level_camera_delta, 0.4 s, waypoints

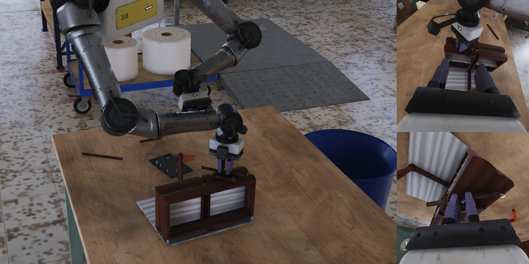R 107 995 1662, 0 100 0, 93 0 -37, 14. L 37 900 1811, 40 36 -84, -90 0 -43, 54. Base. Camera 1174, 1 46 89, 100 -2 0

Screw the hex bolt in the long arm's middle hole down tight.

R500500500501388500496 L500500500 B500500500
